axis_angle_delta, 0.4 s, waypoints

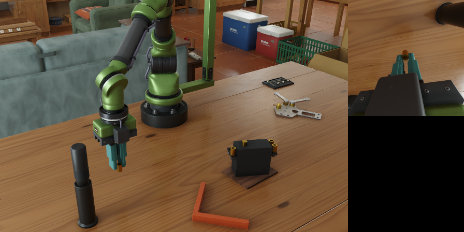R 294 -323 92, 0 -1 -100, 0 -100 1, 13. Camera 1062 -653 647, -74 49 -46, 55 84 0

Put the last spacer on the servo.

position: 3.8 13.6 2.2; rotation: 0.03 0.02 1.00 19.5; gripper: 0.0
